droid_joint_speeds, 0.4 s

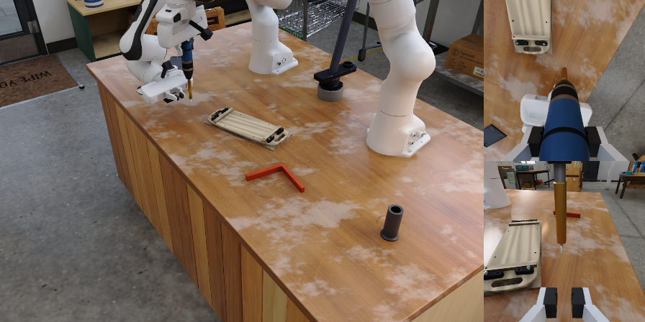R joints 9 41 -11 114 80 92 24, 572 -175 102, -18 97 -16, 98 18 0, 13. L joints 32 27 15 87 -7 68 -20, 555 -112 302, 0 2 -100, 93 38 1, 36. Camera 1173 1180 917, -43 -67 -60, -84 55 -2

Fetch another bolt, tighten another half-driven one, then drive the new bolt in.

[-0.06, -0.26, -0.30, 0.23, -0.46, 0.09, -0.11, 0.88, -0.06, -0.59, 0.05, 0.90, 0.14, -0.31, 0.10, 1.00]
